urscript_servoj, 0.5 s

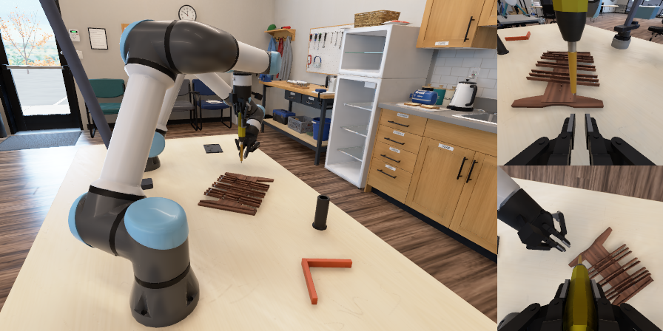R joints 45 30 65 95 90 37, 467 171 255, 1 -1 -100, 14 -99 1, 29. L joints -10 26 103 81 58 27, 504 233 84, -53 -63 -57, -78 63 2, 14. Camera 39 -926 521, 36 85 -37, 92 -38 3
servoj([0.7823, 0.5271, 1.1352, 1.6665, 1.5770, 0.6396]) # right
rq_move(170) # right
servoj([-0.1745, 0.4566, 1.8042, 1.4205, 1.0095, 0.4746]) # left
rq_move(213) # left

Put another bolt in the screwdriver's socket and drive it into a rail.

servoj([0.6972, 0.2714, 1.5120, 1.7869, 1.5778, 0.5550]) # right
rq_move(199) # right
servoj([-0.3056, 0.3166, 1.8990, 1.5553, 1.2503, 1.0784]) # left
rq_move(226) # left
